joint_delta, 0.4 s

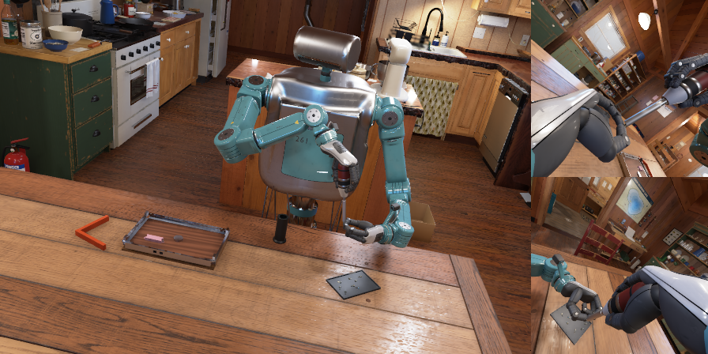R joints 75 7 -60 110 48 -83 39, 426 112 321, 5 17 -98, 65 74 16, 25, tips 14 24 124, 23 65 125, 5 64 125. L joints 3 20 -3 97 118 -54 -1, 430 127 195, -11 -98 14, -99 11 -4, 0, tips 19 -39 106, 21 -51 108, 6 -45 63. Torso joints 318. Base. Camera 1667 0 911, -89 -9 -44, -16 98 12

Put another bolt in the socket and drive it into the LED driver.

R500500500500499500500485t502534487i499484495m500485494 L597540450405526374534500t501494497i500505497m500501500 B500500500
